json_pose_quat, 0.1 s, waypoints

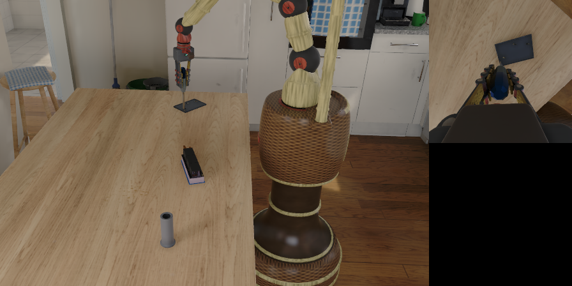R 574 -250 159, 4 -3 -100, -83 -56 -2, 29. Base. Camera 330 1735 944, 4 -87 -49, -100 -5 1
{"arm": {"position": [0.574, -0.250, 0.159], "rotation": [0.002, 0.884, -0.468, 0.023], "gripper": 0.029}, "base": [0.000, 0.000, 0.000]}

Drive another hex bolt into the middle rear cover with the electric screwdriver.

{"arm": {"position": [0.571, -0.247, 0.154], "gripper": 0.015}, "base": [0.000, -0.001, 0.000]}
